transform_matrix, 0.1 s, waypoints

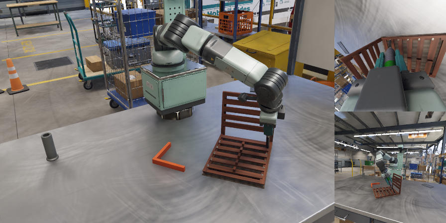R 557 63 150, -28 38 -88, 55 -69 -47, 30. Camera 1164 -625 656, -80 40 -44, 47 88 -6
matrix: 0.785 0.551 -0.282 0.557 0.619 -0.689 0.376 0.063 0.013 -0.470 -0.883 0.150; gripper: 0.030

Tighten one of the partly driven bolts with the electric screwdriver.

matrix: 0.785 0.553 -0.280 0.530 0.620 -0.692 0.370 0.052 0.011 -0.464 -0.886 0.169; gripper: 0.000
